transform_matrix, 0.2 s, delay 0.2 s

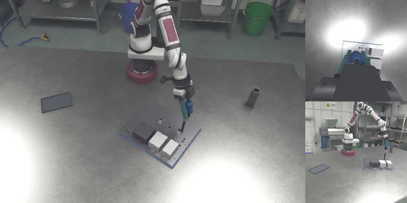R 387 244 161, 19 25 -95, 87 -50 4, 30. Camera 1034 167 965, -65 -7 -76, -10 99 0
matrix: 0.461 0.867 0.189 0.387 0.830 -0.496 0.255 0.244 0.314 0.039 -0.948 0.161; gripper: 0.030

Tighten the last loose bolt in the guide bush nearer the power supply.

matrix: 0.461 0.867 0.188 0.386 0.830 -0.496 0.254 0.244 0.314 0.039 -0.949 0.161; gripper: 0.000
